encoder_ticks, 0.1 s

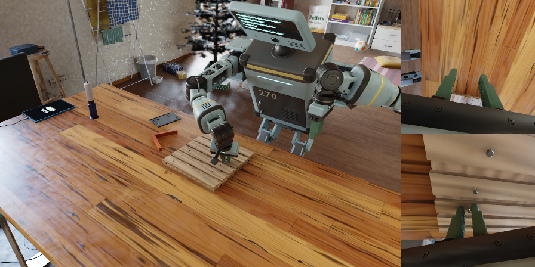R joints 114 7 -96 68 -75 100 41, 486 -38 41, -43 -13 -89, 34 -94 -3, 14. L joints 139 59 -83 116 -71 105 -32, 432 279 267, -1 0 -100, 100 -4 -1, 41. Torso joints 350. Base. Camera 1392 498 818, -68 -51 -53, -60 80 1
3342,2126,958,2816,1189,3189,2515,14,3628,2716,1099,3367,1236,3244,1684,41,350,0,0,2048

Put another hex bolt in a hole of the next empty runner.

3342,2126,958,2816,1188,3188,2515,14,3629,2716,1099,3367,1235,3244,1685,41,350,0,0,2048
